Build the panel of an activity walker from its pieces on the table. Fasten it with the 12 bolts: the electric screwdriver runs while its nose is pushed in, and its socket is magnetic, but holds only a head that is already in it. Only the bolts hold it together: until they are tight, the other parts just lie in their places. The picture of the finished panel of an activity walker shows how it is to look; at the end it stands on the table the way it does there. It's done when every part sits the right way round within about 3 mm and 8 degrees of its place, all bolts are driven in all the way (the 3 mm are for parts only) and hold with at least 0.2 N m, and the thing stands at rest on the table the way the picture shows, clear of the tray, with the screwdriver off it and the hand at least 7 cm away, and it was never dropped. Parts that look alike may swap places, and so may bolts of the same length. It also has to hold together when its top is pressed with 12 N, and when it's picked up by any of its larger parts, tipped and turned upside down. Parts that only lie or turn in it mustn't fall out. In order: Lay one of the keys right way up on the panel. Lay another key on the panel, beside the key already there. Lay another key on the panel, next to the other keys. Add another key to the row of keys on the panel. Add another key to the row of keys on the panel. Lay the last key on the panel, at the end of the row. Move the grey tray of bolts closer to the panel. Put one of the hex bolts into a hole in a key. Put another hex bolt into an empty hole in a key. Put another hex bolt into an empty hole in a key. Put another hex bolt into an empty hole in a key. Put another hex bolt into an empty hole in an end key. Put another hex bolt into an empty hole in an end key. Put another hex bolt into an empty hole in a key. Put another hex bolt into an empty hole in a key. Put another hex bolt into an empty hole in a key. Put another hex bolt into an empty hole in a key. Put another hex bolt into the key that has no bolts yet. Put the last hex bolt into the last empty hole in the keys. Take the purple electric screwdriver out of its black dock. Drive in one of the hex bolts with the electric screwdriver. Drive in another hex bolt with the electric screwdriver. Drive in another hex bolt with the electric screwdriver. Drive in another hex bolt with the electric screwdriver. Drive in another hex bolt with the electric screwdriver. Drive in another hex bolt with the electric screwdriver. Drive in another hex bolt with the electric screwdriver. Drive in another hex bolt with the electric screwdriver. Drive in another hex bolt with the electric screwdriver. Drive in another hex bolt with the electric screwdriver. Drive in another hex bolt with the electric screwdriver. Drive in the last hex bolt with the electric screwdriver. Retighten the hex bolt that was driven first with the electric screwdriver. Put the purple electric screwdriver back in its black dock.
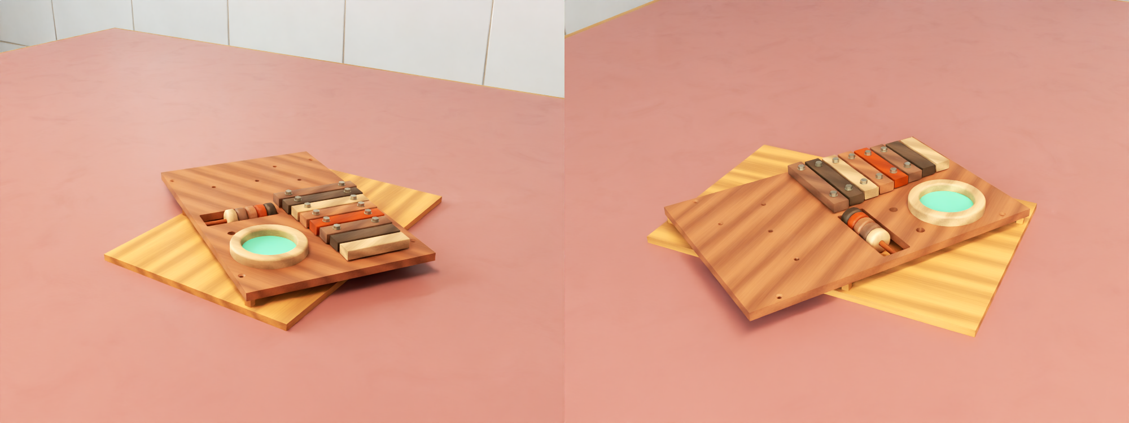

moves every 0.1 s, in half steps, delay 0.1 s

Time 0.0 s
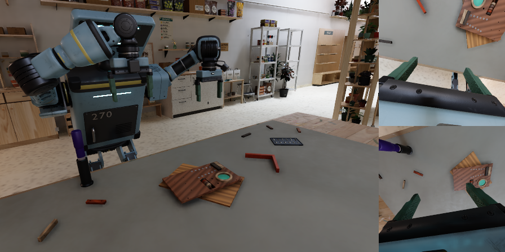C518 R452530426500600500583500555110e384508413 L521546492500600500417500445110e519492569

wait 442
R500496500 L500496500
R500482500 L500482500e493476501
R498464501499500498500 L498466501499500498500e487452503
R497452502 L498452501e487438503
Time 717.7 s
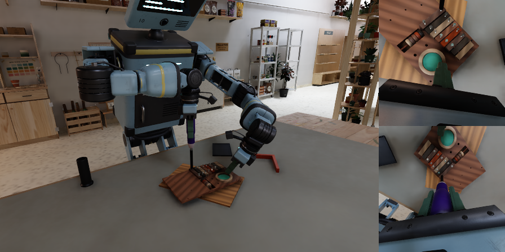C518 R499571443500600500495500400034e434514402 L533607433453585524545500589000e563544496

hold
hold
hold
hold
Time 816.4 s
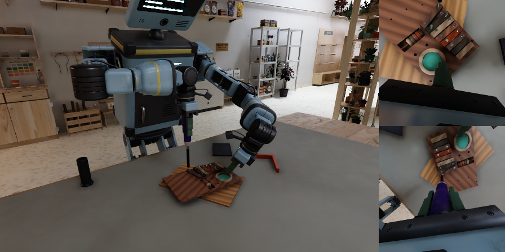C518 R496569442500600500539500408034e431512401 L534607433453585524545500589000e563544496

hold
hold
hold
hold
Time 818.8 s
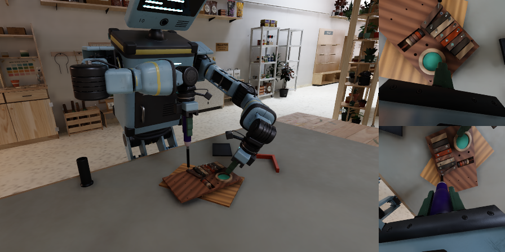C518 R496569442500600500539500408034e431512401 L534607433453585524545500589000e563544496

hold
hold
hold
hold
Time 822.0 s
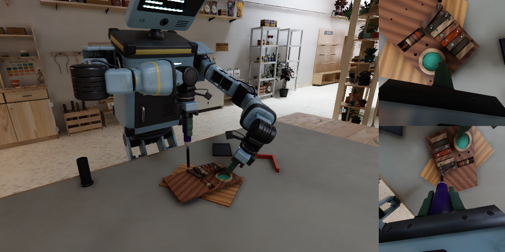C518 R496569442500600500539500408034e431512401 L534607433453585524545500589000e563544496

hold
hold
hold
hold
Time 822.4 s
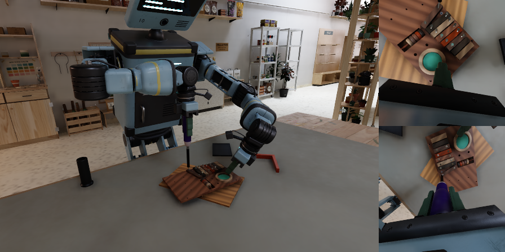C518 R496569442500600500539500408034e431512401 L534607433453585524545500589000e563544496

hold
hold
hold
hold
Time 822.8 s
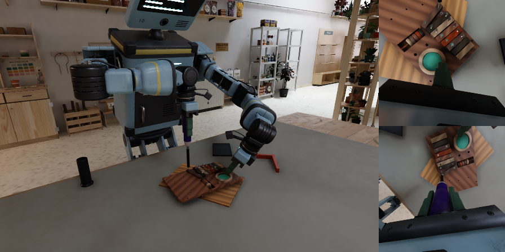C518 R496569442500600500539500408034e431512401 L534607433453585524545500589000e563544496

hold
hold
hold
hold
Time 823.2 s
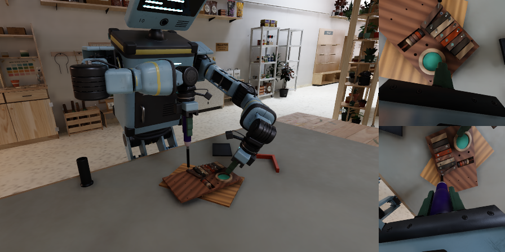C518 R496569442500600500539500408034e431512401 L534607433453585524545500589000e563544496

hold
hold
hold
hold
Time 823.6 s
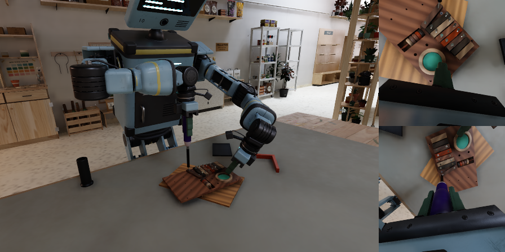C518 R496569442500600500539500408034e431512401 L534607433453585524545500589000e563544496

hold
hold
hold
hold
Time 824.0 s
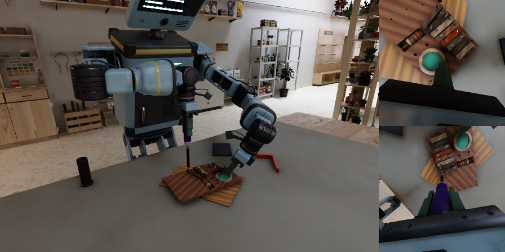C518 R496569442500600500539500408034e431512401 L534607433453585524545500589000e563544496

hold
hold
hold
hold
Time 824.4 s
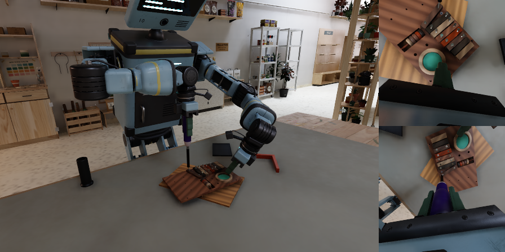C518 R496569442500600500539500408034e431512401 L534607433453585524545500589000e563544496

hold
hold
hold
hold
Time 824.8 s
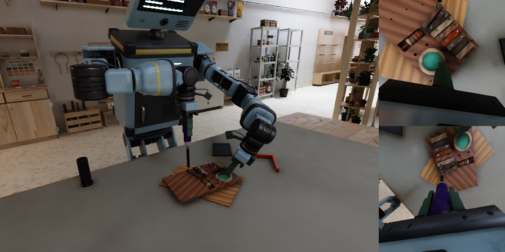C518 R496569442500600500539500408034e431512401 L534607433453585524545500589000e563544496

hold
hold
hold
hold
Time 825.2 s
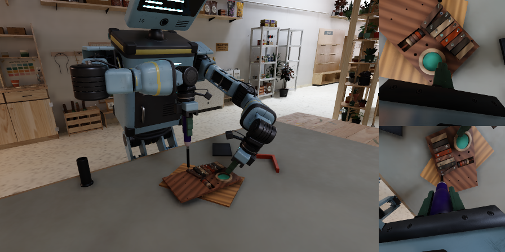C518 R496569442500600500539500408034e431512401 L534607433453585524545500589000e563544496

hold
R500498500
hold
hold
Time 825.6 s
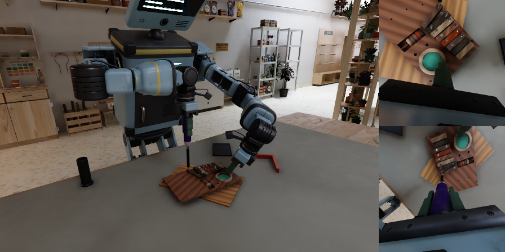C518 R495569443500600500539500408034e431512401 L534607433453585524545500589000e563544496

hold
hold
hold
hold
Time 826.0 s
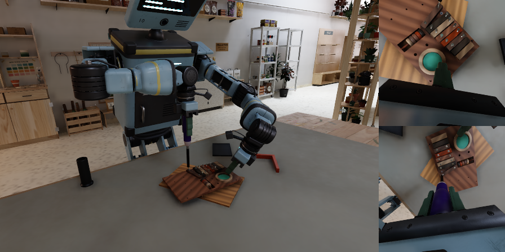C518 R495569443500600500539500408034e431512401 L534607433453585524545500589000e563544496

hold
hold
hold
hold
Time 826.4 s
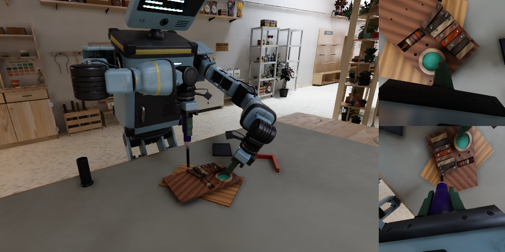C518 R495569443500600500539500408034e431512401 L534607433453585524545500589000e563544496

hold
hold
hold
hold
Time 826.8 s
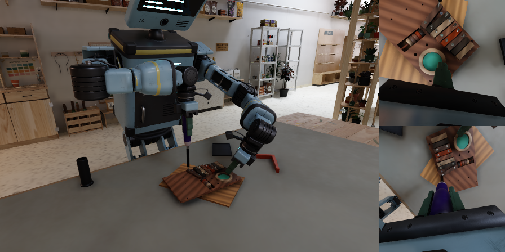C518 R495569443500600500539500408034e431512401 L534607433453585524545500589000e563544496

hold
hold
hold
hold
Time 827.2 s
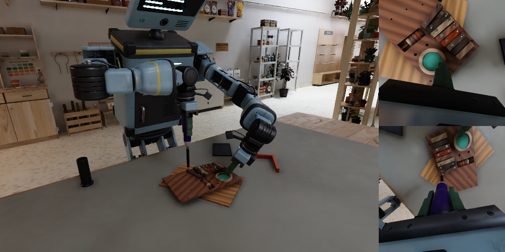C518 R495569443500600500539500408034e431512401 L534607433453585524545500589000e563544496

hold
hold
hold
hold
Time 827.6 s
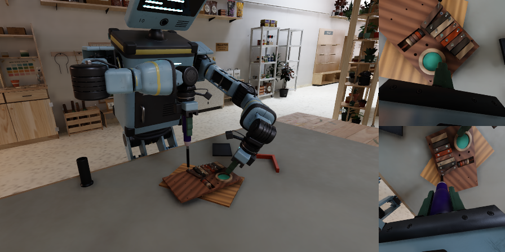C518 R495569443500600500539500408034e431512401 L534607433453585524545500589000e563544496

hold
hold
hold
hold
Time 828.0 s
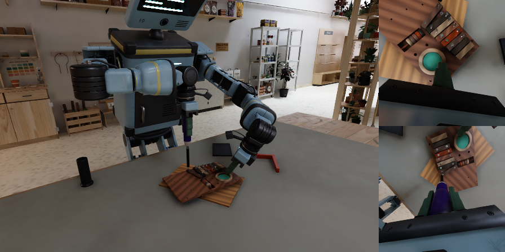C518 R495569443500600500539500408034e431512401 L534607433453585524545500589000e563544496

hold
hold
hold
hold
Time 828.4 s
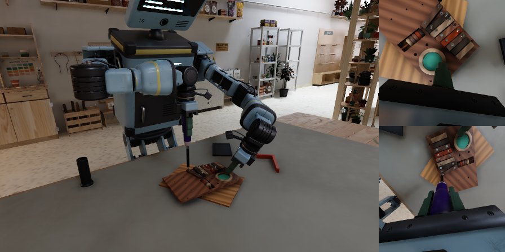C518 R495569443500600500539500408034e431512401 L534607433453585524545500589000e563544496

hold
hold
hold
hold
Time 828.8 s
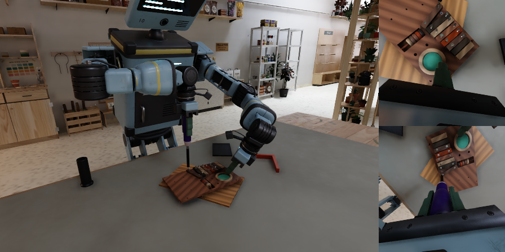C518 R495569443500600500539500408034e431512401 L534607433453585524545500589000e563544496

hold
hold
hold
hold
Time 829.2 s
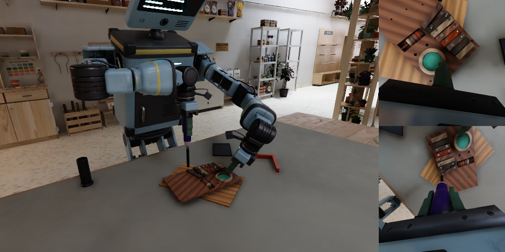C518 R495569443500600500539500408034e431512401 L534607433453585524545500589000e563544496

hold
hold
hold
hold
